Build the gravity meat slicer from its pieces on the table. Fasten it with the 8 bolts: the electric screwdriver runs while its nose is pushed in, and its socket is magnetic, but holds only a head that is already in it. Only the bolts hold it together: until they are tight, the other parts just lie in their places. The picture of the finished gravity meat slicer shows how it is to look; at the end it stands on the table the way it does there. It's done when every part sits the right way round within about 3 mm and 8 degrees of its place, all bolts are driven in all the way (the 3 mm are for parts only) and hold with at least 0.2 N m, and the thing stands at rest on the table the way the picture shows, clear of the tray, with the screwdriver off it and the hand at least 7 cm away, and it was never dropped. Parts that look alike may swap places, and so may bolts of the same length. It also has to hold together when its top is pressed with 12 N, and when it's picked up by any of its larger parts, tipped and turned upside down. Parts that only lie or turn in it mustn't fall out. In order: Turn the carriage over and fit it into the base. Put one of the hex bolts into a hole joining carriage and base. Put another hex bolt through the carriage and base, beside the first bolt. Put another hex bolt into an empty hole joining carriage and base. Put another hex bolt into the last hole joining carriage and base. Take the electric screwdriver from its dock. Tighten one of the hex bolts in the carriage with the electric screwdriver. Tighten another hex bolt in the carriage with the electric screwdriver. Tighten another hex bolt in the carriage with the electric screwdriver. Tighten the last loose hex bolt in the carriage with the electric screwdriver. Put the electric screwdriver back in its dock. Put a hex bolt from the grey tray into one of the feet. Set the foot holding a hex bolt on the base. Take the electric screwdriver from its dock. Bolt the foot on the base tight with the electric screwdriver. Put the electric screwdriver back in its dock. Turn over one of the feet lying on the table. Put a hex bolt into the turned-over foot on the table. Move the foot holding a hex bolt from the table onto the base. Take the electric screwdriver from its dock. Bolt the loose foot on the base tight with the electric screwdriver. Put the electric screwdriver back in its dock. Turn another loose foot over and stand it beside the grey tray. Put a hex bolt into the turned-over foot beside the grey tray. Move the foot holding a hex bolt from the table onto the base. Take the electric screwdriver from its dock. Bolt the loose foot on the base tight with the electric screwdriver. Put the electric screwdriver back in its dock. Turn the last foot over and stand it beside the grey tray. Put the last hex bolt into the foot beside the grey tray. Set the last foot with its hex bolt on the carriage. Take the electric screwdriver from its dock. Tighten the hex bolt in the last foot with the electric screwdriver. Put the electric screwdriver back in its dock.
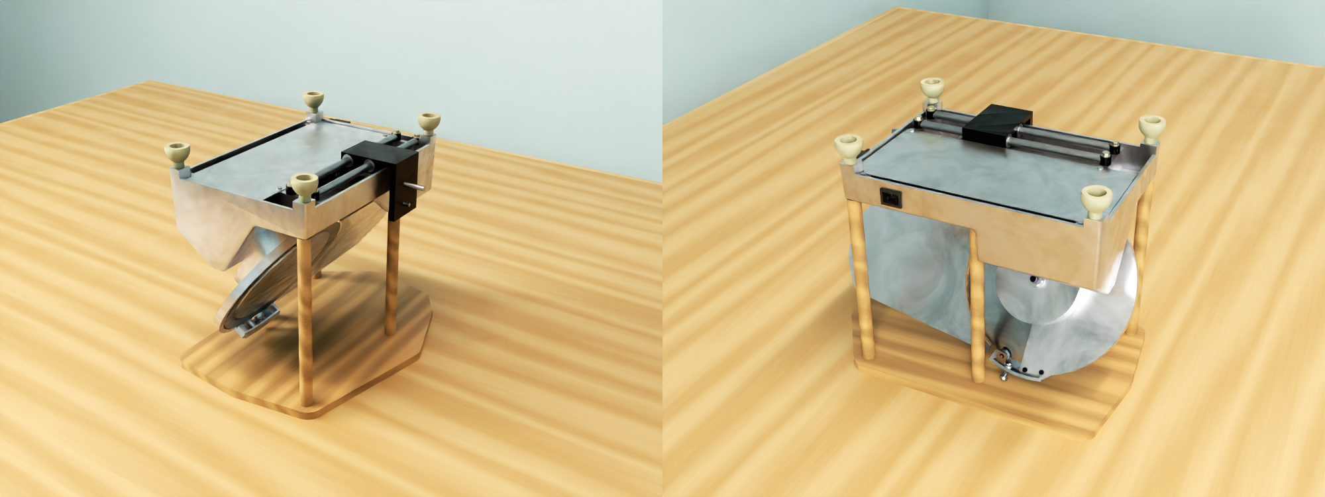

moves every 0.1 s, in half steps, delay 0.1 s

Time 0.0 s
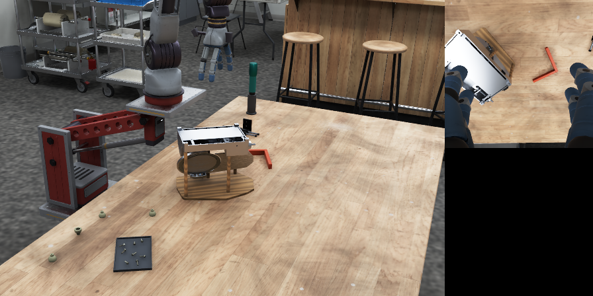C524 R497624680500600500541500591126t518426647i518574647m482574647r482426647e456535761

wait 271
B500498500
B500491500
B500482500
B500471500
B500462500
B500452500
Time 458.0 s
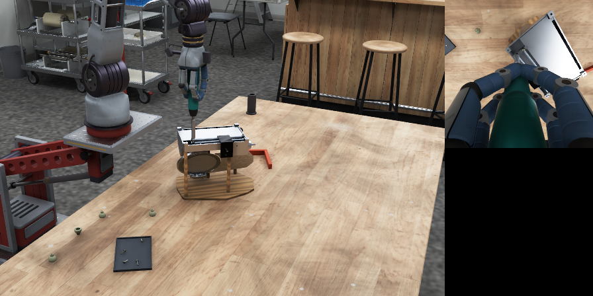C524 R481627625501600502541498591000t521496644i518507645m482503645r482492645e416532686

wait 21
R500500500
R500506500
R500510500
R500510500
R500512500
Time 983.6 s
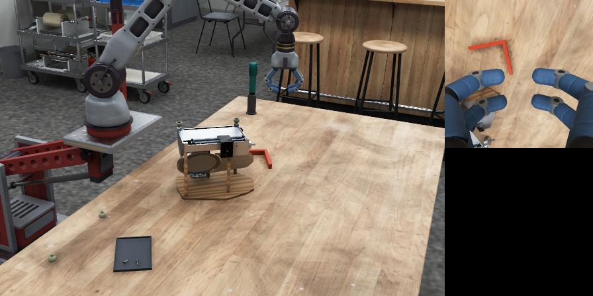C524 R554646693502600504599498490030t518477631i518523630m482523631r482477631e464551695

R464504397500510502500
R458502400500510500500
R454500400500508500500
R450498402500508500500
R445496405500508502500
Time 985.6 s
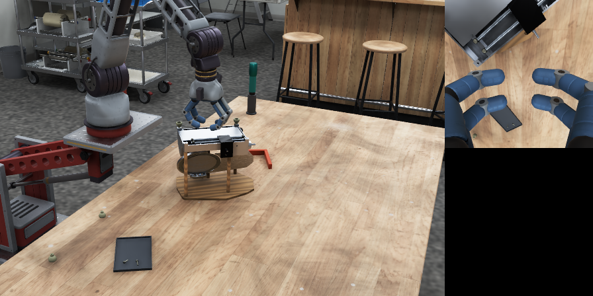C524 R487646608504600507591499459030t518477631i518523630m482523631r482477631e429540667

R407518461500508500500
R408532467500508502500
R408544473500510502500
R412558477502510500500
R415566479500510500500
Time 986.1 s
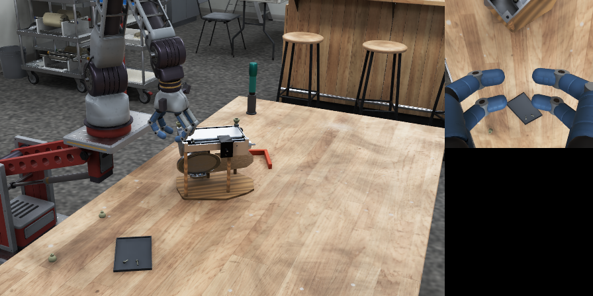C524 R464654599505600507588499452030t518477631i518523630m482523631r482477631e421540662

R419572484500508500500
R423578486500508502500
R425584490500508502500
R426584494500510500500
R424582496500510500500
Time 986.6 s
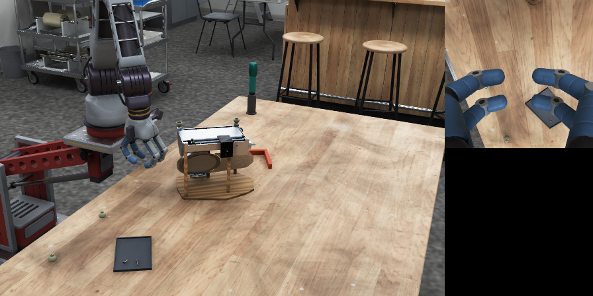C524 R446671595505600508584500446030t518477631i518523630m482523631r482477631e418543654

R424580496500508500500
R428578500500508500500
R432578503500508500500
R439574505502508500500
R448562502500506500500
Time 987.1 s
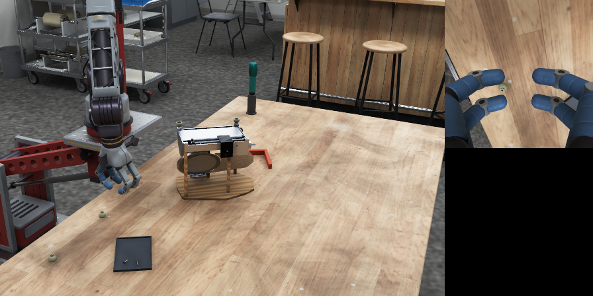C524 R427692595507599508580499440030t518477631i518523630m482523631r482477631e413550640

R460546501500506502500
R474528500
R488514499
hold
R498502500
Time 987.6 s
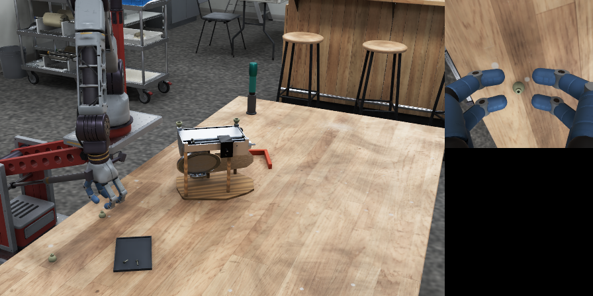C524 R418702595507599508578500437030t518477631i518523630m482523631r482477631e409556632

hold
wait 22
R500502500
R500506500t500502499i500496499m500496499r500504499
R502516500t500505497i500491496m500490496r500510496
R502524500t500509496i500486494m500486494r500514494
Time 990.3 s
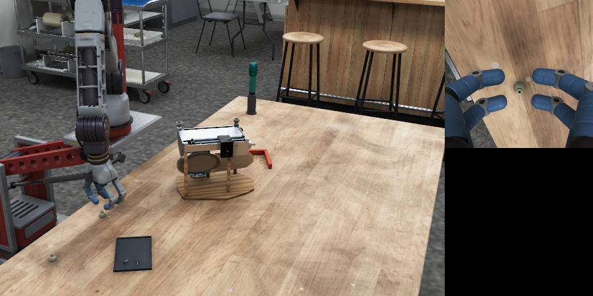C524 R418703595506599508578500437030t518477631i518523630m482523631r482477631e409556632

R500528500t500508497m500488495r500512495
R500528500t500498502i500505503m500506503r500494503
R500524500
R500518500t500494503
R500512500
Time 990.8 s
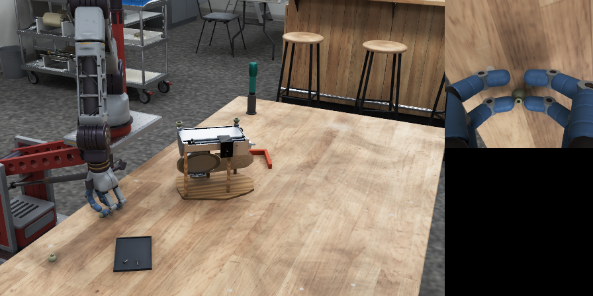C524 R418709595506599508578500437019t518482629i518516629m482517629r482483629e409560627

R500508500i500502501
hold
hold
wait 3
Rt500504500i500497500m500497500r500503500
Rt500506500i500495500m500495500r500505500
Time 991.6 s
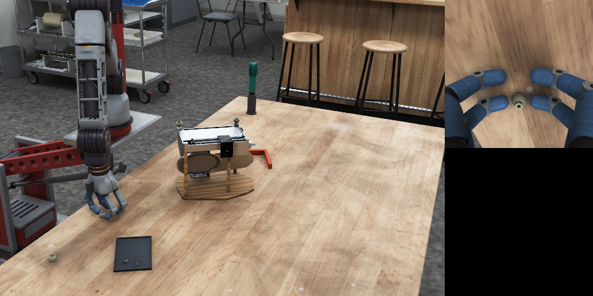C524 R418711595506599508578500437025t518480631i518521631m482521630r482479630e410562626

Ri500495500
Ri500495500m500495500r500505500
Rt500502500i500495500m500495500r500505500
Rt500502500i500495500m500495500r500502500
Rt500503500i500495500m500501500r500499500
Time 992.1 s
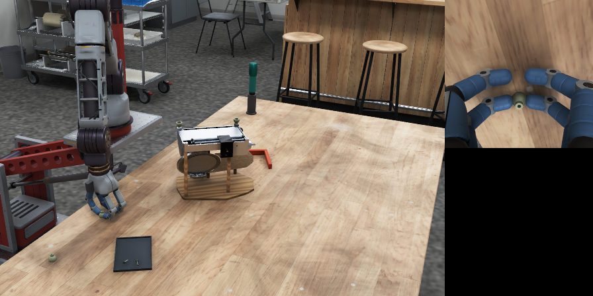C524 R418711595506599508578500437012t518486631i518513631m482515631r482484631e410561626

Rt500504500i500495500
Rt500504500i500495500m500501499
Rt500504500i500495500
Rt500504500i500495500
hold
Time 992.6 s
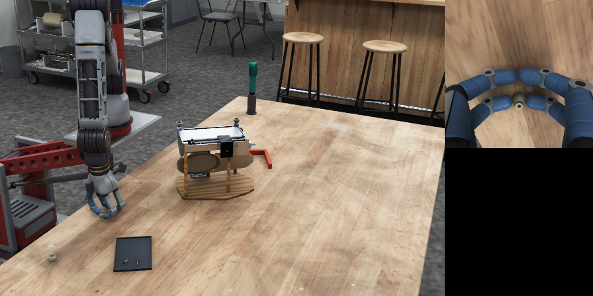C524 R418711595506599508578500437000t518491631i518506631m482516630r482483631e410561626

Rt500503500
Rt500504500
Rt500500499i500497498m500498499r500502499
Rt500501498i500495497m500496499r500505498
Ri500494496m500496498
Rt500503498i500494497m500496498r500505498
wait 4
R500498500500500498500
R500496500502500496500
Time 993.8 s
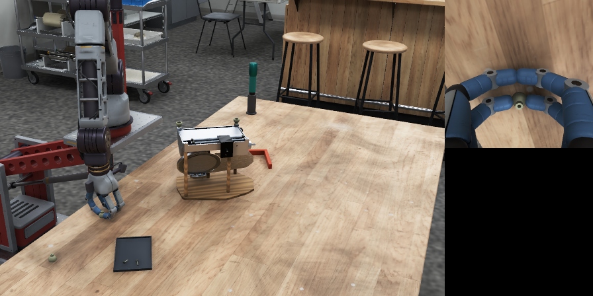C524 R418711595507599508578500437000t518492631i518504631m482516630r482485630e409561626

R500490500511500493500
R500486498519500485500
R498484498528500476500
R496486498534500471500
R498488496541500467500
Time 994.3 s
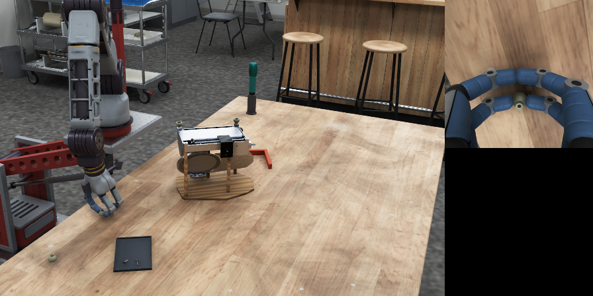C524 R418708595516597520578500437000t518492631i518504631m482516630r482485630e405563624

R496490496543500465500
R496492496543500463500
R496494496541500463500
R496496496543500465500
R494496496543500465500
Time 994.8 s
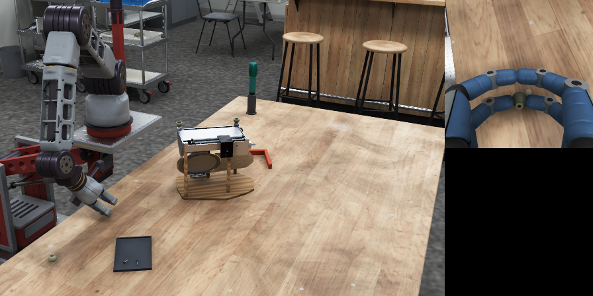C524 R418705595542575551578500437000t518492631i518504631m482515630r482485630e395578613

R494498496543500465500
R494498494543502465500
R496500494541500467500
R496500496539500469500
R498500498530500474500
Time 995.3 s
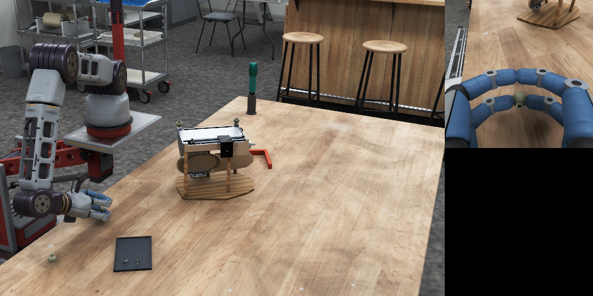C524 R418702594559537572577500437000t518492631i518504631m482515630r482485630e388601602

R498500498519500483500
R500500498511500491500
hold
hold
hold
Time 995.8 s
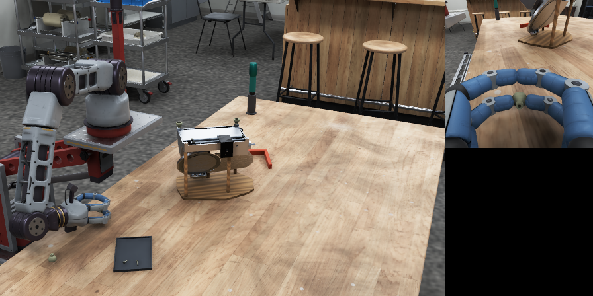C524 R417702593562517576578500437000t518492631i518504631m482515630r482485630e386613599

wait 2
R500502500
R500504502
R500506502
R500506502
R500506500
R500506500
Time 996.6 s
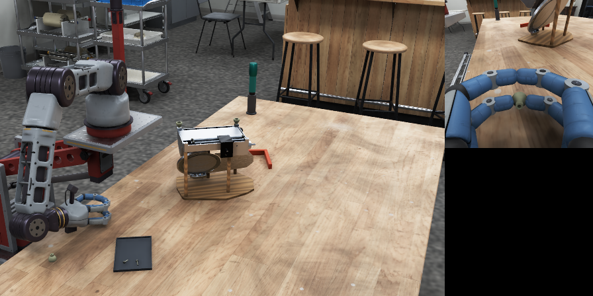C524 R417703594562517576578500437000t518492631i518504631m482515630r482485630e386614598

R500508500
R500508500
R500506500
R500500500
hold
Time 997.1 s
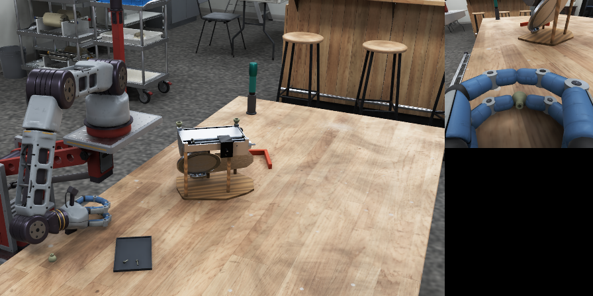C524 R417704593562517576578500437000t518492631i518504631m482516630r482485630e386615598

hold
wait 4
Rt500502498
Rt500499499i500500498m500498499r500501499
Rt500492500i500510500m500503500r500496500
Rt500486500i500518500m500507500r500492500
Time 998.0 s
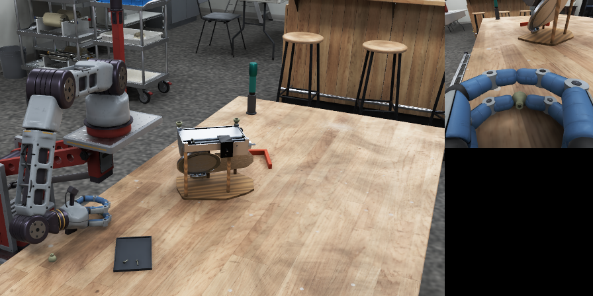C524 R417704594562517576578500437000t518491630i518504630m482516630r482485630e386615598

Rt500487501i500517501m500508501r500492501
Rt500492500
Rt500497500m500502500r500498500
Ri500502500
hold
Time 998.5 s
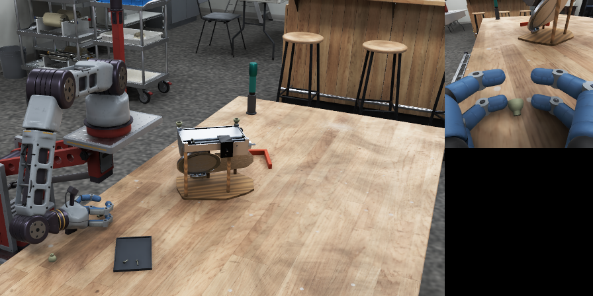C524 R417704594562517576578500437029t518477631i518522631m482523631r482477631e386615598

hold
hold
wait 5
R500498500
R500496500
R500490500496500504500
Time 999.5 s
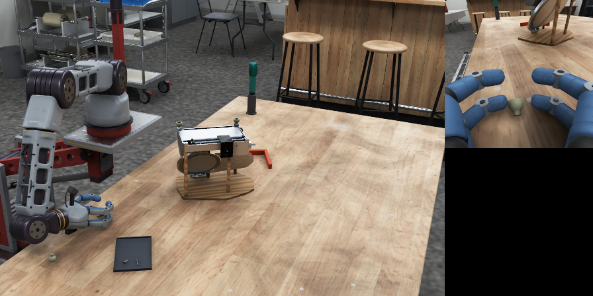C524 R417704594562517576578500437030t518477631i518523631m482523630r482477630e386615598

R500486500487500511500
R500482500476500520500
R500482500464500529500
R502486500455500537500
R502492502453500540500
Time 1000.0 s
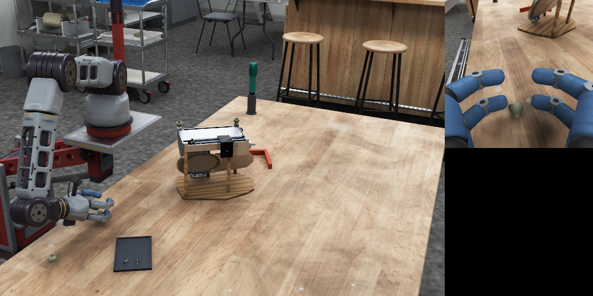C524 R417701593558541571577500437030t518477631i518523631m482523630r482477630e388595604

R504500504453500540500
R504504504451500540500
R504506504451500540500
R504506504451500542500
R504506504453500542500
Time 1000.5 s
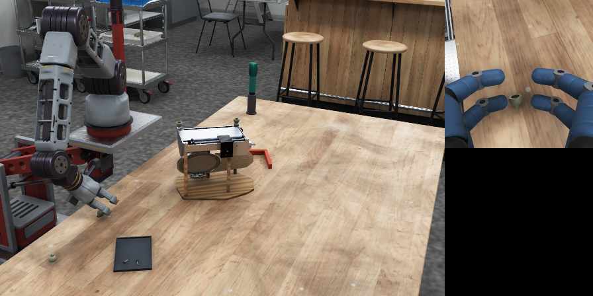C524 R418703594539579547577500437030t518477631i518523631m482523630r482477630e396574615

R504506502453500538500
R502506500459500533500
R502506500470500524500
R502504500481500515500
R500502500491500507500
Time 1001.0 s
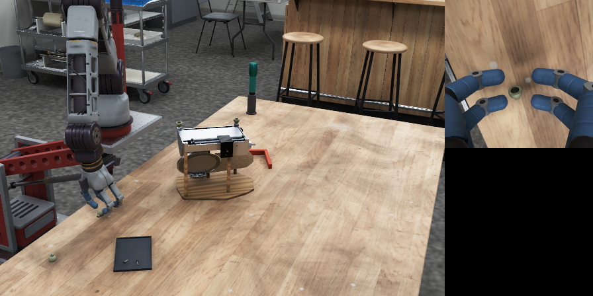C524 R418705593513598515577500437030t518477631i518523631m482523630r482477630e406560628

hold
hold
hold
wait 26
R500500500500498500500t500501500i500499499
R500504502500494500500t500504499i500496498m500496499r500504499
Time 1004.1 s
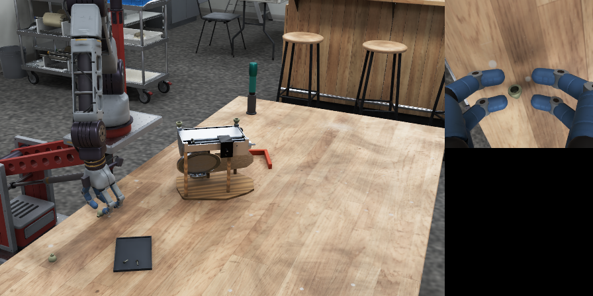C524 R417705593509599511578500437030t518477631i518523631m482523630r482477630e407559629

R498508506500488500500i500495498
R495512508500482502500
R495514510500480502500t500499501i500501501m500501501r500499501
R497516508500482500500
R498516506500486500500
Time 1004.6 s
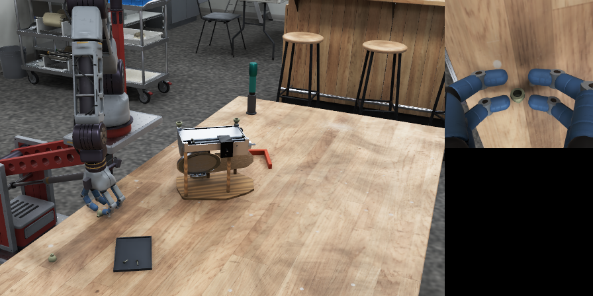C524 R417708595507599512585500447023t518480630i518519629m482520630r482480630e408560628

R498514502
R500510502
R500508500
hold
R500502500
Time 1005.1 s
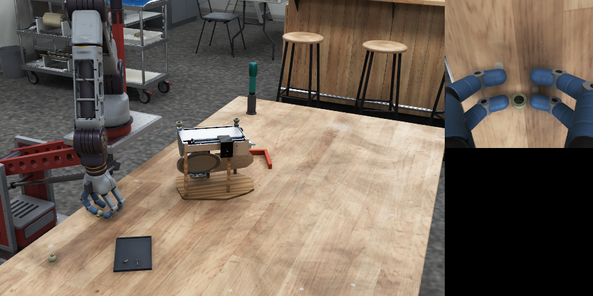C524 R416711596507599512587500451026t518479631i518521630m482521630r482479631e408562626

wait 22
Rt500504500i500497500m500497500r500503500
Rt500506500i500495500m500495500r500505500
Rr500505500
Ri500495500m500495500r500505500
Rt500502500i500495500m500498500r500502500
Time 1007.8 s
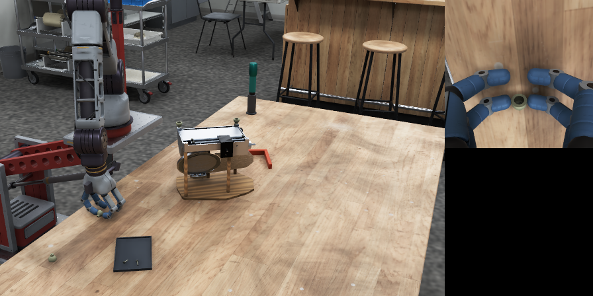C524 R416711596507599512587500451017t518484631i518517630m482518631r482482631e408562626

Rt500502500m500501500r500500499
Rt500503500i500495501m500501500
Rt500504500i500495501
Ri500495500
Rt500504499i500494499
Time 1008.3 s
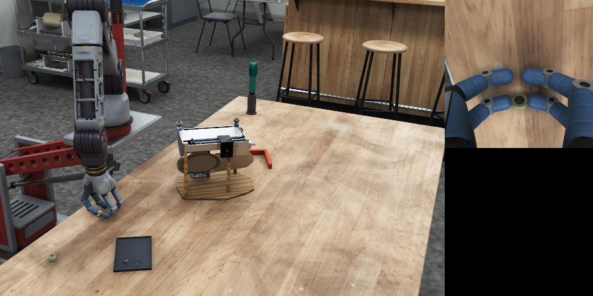C524 R416711596507599512587500451006t518488631i518510631m482518631r482483630e408562626

Rt500503500
Rt500503500i500496500
Rt500503500i500498500
Rt500503500
Rt500504499
Rt500500498i500497498m500497498r500502499
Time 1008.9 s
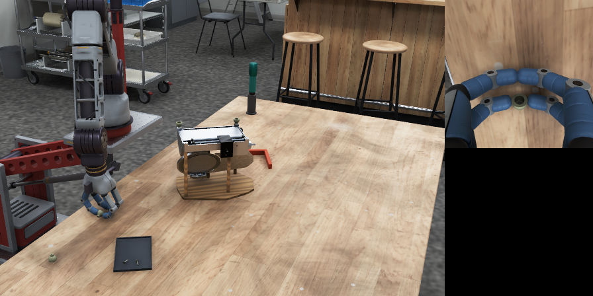C524 R416711596507599512587500451000t518493631i518506631m482518631r482483630e408562626

Rt500501498i500495497m500495498r500504499
Rt500501498m500495498
Ri500495498r500504499
Ri500495498
hold
Rm500496498
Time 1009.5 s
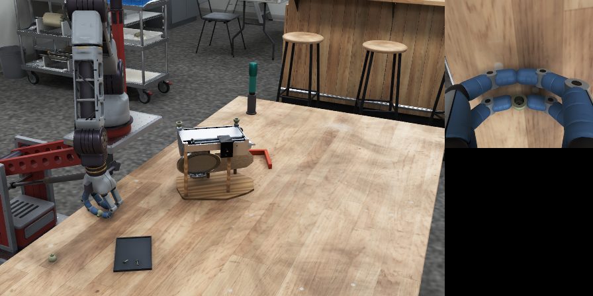C524 R416711596507599512587500451000t518492631i518504631m482516630r482484630e408562626

hold
hold
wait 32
R500494500
R500488500
R500478500
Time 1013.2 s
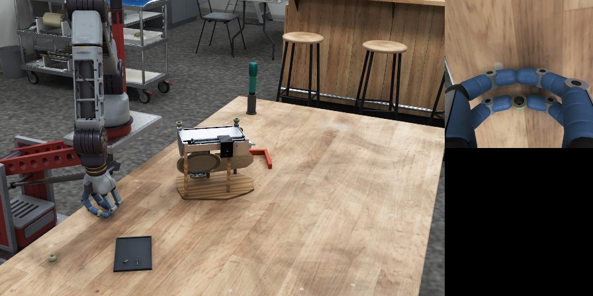C524 R416711596507599512587500451000t518492631i518504631m482516630r482484630e408562626

R500474500
R500474500
R502482502
R502490502
R500496500
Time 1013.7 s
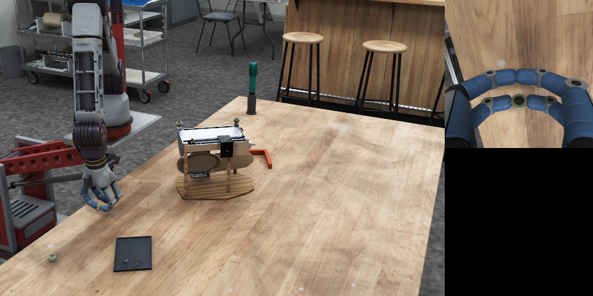C524 R416705596507599512587500451000t518492631i518504631m482516630r482484630e408558630

hold
hold
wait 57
R502500498502500498500
R506500496506504496500
R513500491511508493500
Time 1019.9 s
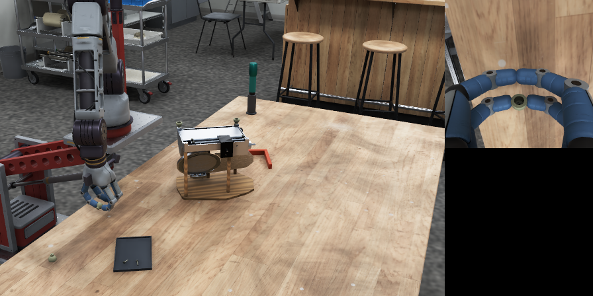C524 R417704596507599513587500451000t518492631i518504631m482516630r482484630e408558629

R519498485517514487500
R528498480526520480500
R534498475532524474500
R540496473536528471500
R540494473537530467500
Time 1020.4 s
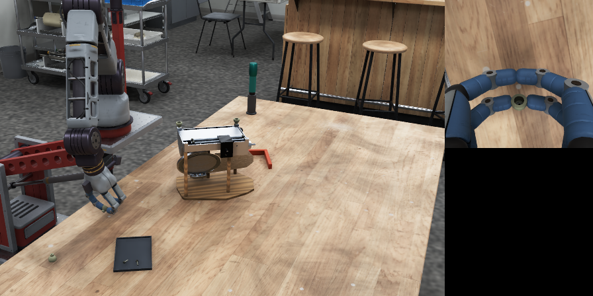C524 R423704592522594528580499439000t518492631i518504631m482516630r482484630e406564623

R542496473535530465500
R542498471531530462500
R542500473529530460500
R542500475529530458500
R542502475527530458500
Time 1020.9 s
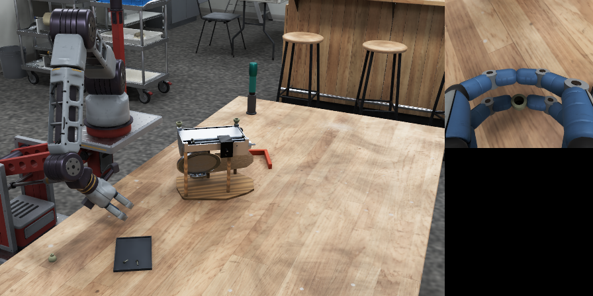C524 R436702585560568543559499419000t518492631i518504631m482516630r482484630e398583610

R542502475523530458500
R536500479519528461500
R531500482517522467500
R523500488512516475500
R517500491507512483500
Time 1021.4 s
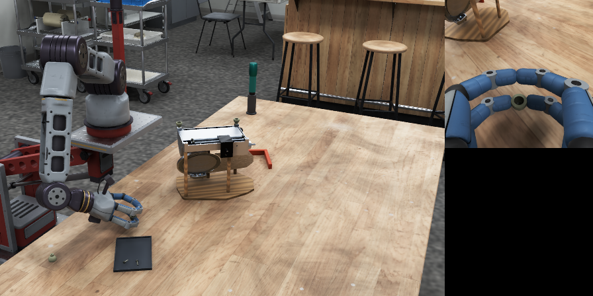C524 R446701579585537537540499408000t518492631i518504631m482516630r482484630e395597603

R508500497503508490500
Rm500496499
hold
hold
hold
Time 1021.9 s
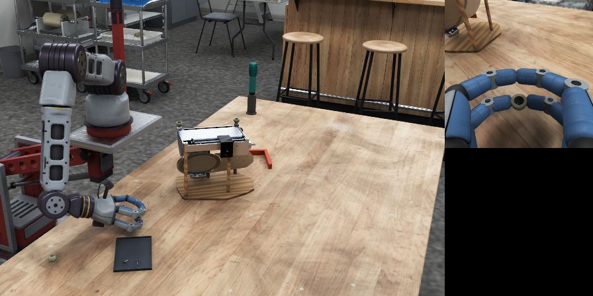C524 R447701579589531534536499407000t518492631i518504631m482516630r482484630e394598602

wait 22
R500504500
R500508500
R500512500
R500512500
R500510500
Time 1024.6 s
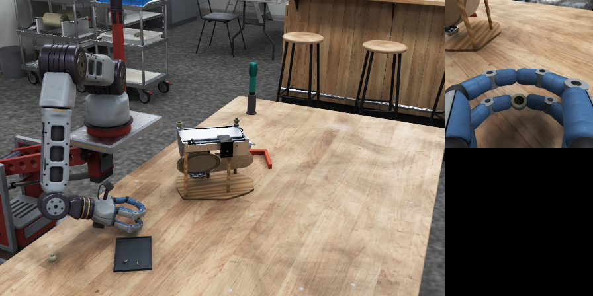C524 R447702579589531534536499407000t518492631i518504631m482516630r482484630e394599602

R500508500498500498500
hold
R500504500500500500500
R500504500
R500506500
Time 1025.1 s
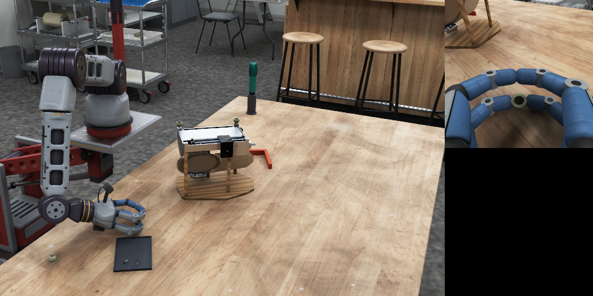C524 R447704579589530533536498407000t518492631i518504631m482516630r482484630e394601601

hold
R500504500
R500500500
hold
hold
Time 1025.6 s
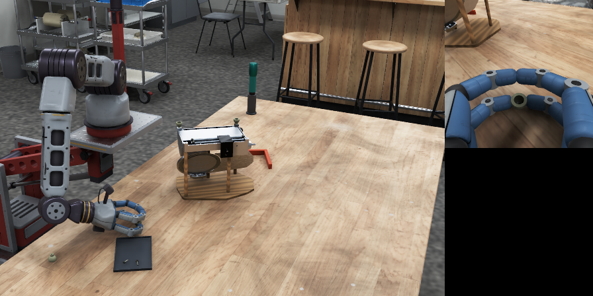C524 R447705579589531534536499407000t518492631i518504631m482516630r482484630e394602601

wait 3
Ri500496497
Rt500498499i500502499m500499499r500501499
Rt500491501i500512500m500503500r500497500
Rt500487500i500517500m500506500r500494500
Rt500489501i500516500m500506500
Ri500510500
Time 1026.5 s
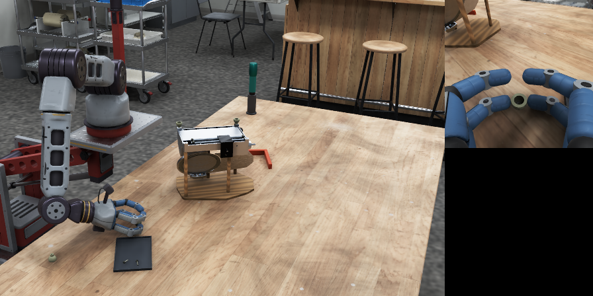C524 R447705579589531534536499407018t518482631i518515630m482519630r482480630e394602601

Rm500502500
hold
Rt500500499
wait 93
R500496500
R500494500
R500488500
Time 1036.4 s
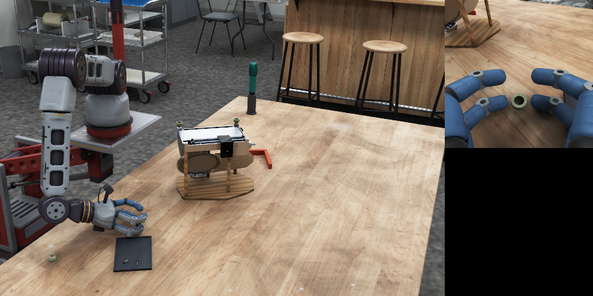C524 R447704579589531534536498407028t518478630i518522630m482522630r482478630e394601601

R500482500
R500474498
R502468496500498502500t500501500i500499500m500499500r500501500
R501464492498490506500
R501460484493482511500t500503500i500496499m500496499r500504499
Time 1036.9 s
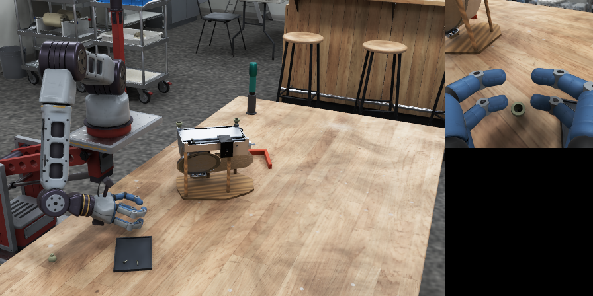C524 R447697578588532535538498407027t518479630i518522630m482522630r482478630e395596603

R500458472490474519500t500502499
R503458462486466525500t500502500i500496499m500496499r500504499
R504466454482458529500t500502499i500497499m500497499r500503499
R504472448480454530500
R505482442476452528500t500500501i500501501m500501501r500499501
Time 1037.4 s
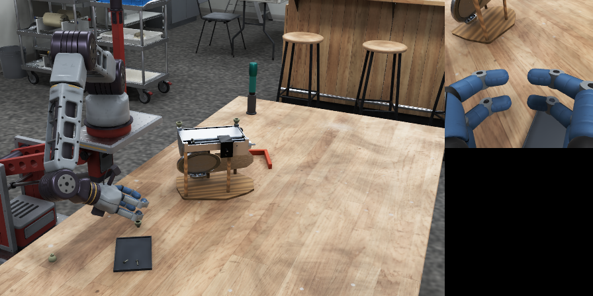C524 R447689569564555553565498424019t518482629i518517629m482517629r482483629e404591605

R507490438472452528500
R507496434470452526500
R507494434468452524500
R507500440466450519500
R508508446465450517500
